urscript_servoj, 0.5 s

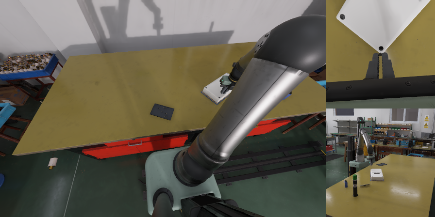R joints 46 21 4 109 2 44 -27, 415 -326 115, 12 -4 -99, -29 -96 0, 6. Torso joints 403. Base. Camera 2 139 642, 55 -9 -83, -16 -99 0
servoj([0.8044, 0.3591, 0.0772, 1.9011, 0.0407, 0.7645, -0.4682])
rq_move(241)
set_torso([0.403])
set_base([0.000, 0.000, 0.0000])

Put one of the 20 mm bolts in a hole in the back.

servoj([0.8039, 0.4025, 0.0739, 1.9290, 0.0426, 0.6871, -0.4745])
rq_move(255)
